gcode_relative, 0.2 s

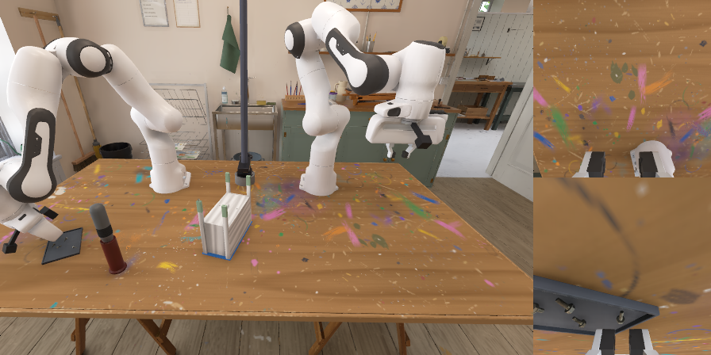R 439 -614 28, -39 23 -89, -51 -86 0, 11. L 430 491 330, 1 0 -100, 0 -100 0, 27. Camera 1107 108 591, -89 0 -45, -1 100 1

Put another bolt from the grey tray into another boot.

T1 G91 G1 X-0.1 Y0.0 Z-1.0 A0.0 B0.0 C-0.5 S11.1
